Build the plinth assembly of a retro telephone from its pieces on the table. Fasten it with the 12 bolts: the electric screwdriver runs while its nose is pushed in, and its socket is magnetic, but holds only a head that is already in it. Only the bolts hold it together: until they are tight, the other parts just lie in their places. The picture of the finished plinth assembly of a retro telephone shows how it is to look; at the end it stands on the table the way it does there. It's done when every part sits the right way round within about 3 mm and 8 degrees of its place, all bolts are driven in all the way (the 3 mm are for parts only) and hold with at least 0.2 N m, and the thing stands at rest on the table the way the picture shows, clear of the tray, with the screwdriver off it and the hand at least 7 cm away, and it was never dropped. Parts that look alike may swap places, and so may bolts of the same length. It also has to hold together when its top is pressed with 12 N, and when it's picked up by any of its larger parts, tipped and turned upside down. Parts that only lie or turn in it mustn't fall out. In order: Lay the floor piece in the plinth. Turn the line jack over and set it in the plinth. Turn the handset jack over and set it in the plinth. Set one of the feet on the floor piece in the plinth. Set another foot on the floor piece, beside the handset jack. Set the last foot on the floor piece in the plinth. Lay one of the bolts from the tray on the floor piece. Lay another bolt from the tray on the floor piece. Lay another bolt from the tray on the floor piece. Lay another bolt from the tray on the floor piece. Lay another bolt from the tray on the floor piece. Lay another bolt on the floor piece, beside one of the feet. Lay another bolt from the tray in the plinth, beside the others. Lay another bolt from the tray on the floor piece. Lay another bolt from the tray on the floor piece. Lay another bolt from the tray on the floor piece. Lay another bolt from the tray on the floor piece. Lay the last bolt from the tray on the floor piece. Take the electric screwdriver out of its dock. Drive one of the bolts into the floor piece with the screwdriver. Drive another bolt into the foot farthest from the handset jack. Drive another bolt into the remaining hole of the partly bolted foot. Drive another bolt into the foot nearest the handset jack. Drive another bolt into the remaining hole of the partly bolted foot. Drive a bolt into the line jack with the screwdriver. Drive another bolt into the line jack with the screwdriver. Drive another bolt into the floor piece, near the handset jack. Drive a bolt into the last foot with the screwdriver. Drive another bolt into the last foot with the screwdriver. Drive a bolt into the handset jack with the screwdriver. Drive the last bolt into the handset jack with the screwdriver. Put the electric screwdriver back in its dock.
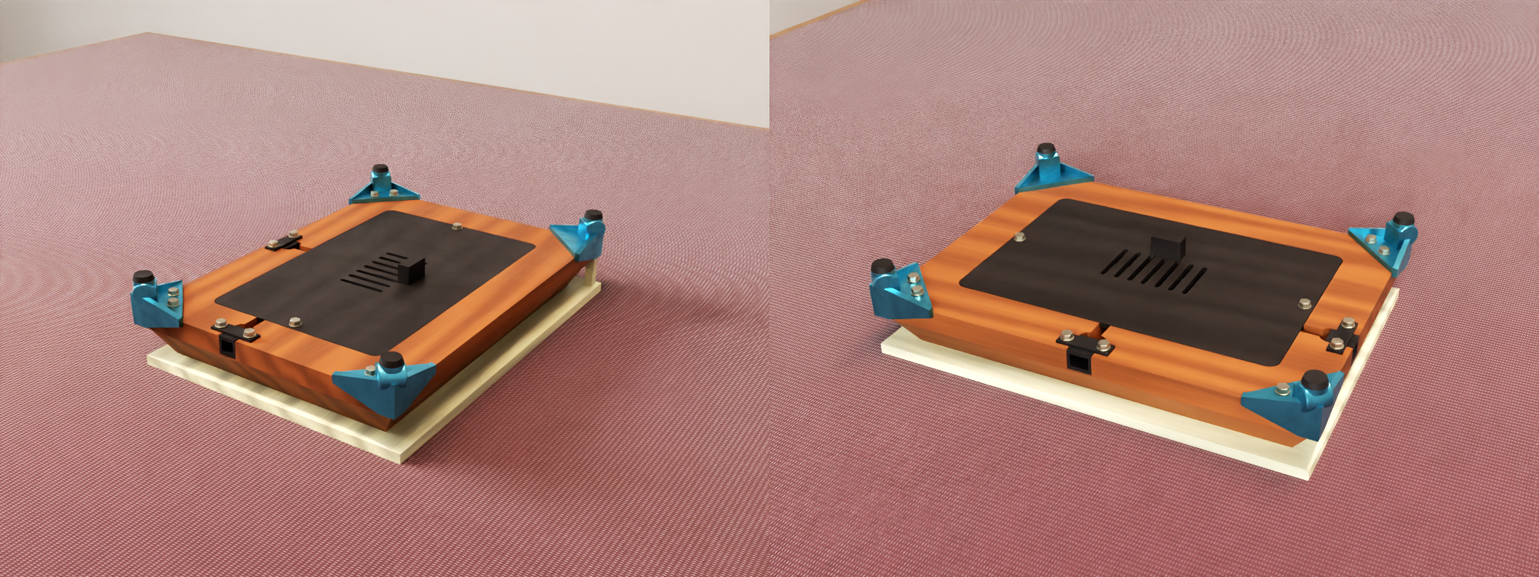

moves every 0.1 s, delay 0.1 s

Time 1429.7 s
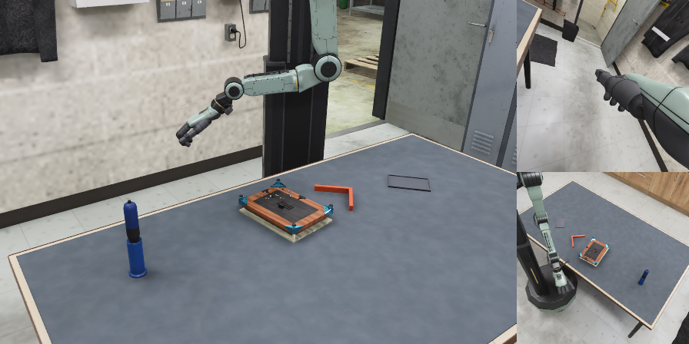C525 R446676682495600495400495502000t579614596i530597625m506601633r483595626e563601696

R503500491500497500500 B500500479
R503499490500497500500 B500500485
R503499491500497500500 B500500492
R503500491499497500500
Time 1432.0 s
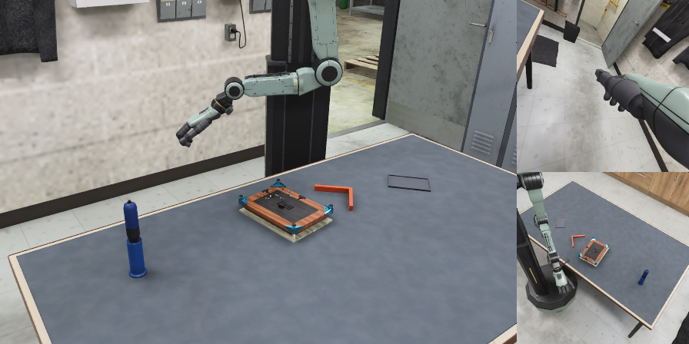C525 R447676680495600494400495500000t579614596i530597625m506601633r483595626e564605697

Re502513500
Re502514500
Re501516500
Re501517500
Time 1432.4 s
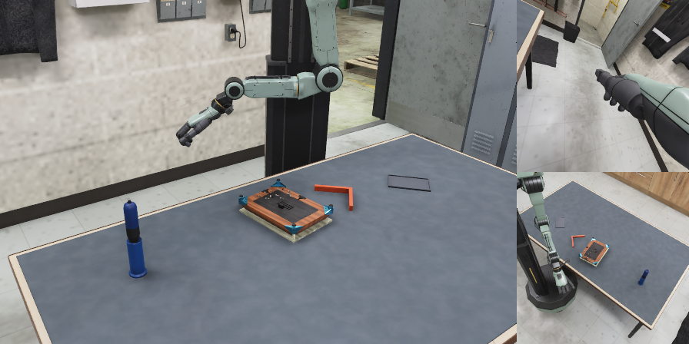C525 R447676680495600494400495500000t579614596i530597625m506601633r483595626e565610697

Re501518500
Re500519500
Re500520500
Re499521500
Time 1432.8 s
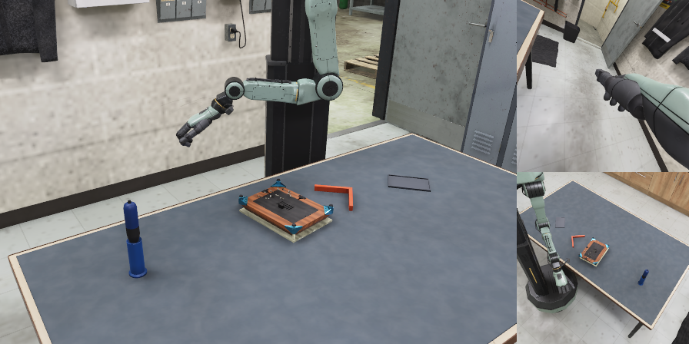C525 R447676680495600494400495500000t579614596i530597625m506601633r483595626e566618697

Re499521500
Re498522500
Re497523500
Re496524500
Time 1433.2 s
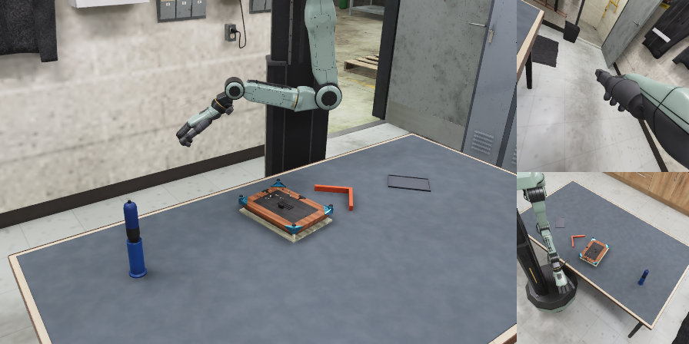C525 R447676680495600494400495500000t579614596i530597625m506601633r483595626e565627697

Re495524500
Re495524500
Re494525499
Re493525499
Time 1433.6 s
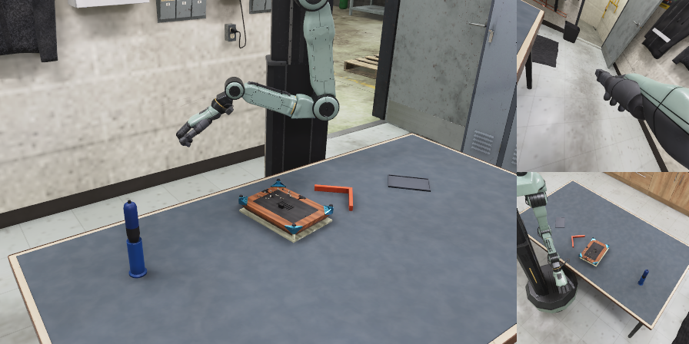C525 R447676680495600494400495500000t579614596i530597625m506601633r483595626e564638697

Re492526499
Re491526499
Re490526499
Re489525499
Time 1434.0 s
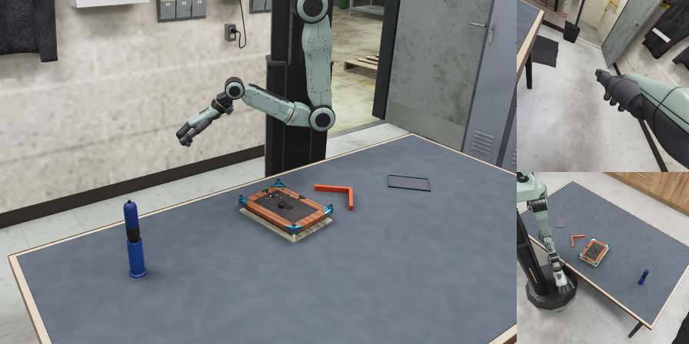C525 R447676680495600494400495500000t579614596i530597625m506601633r483595626e561648696

Re488525499
Re488524499
Re488522499
Re488520499
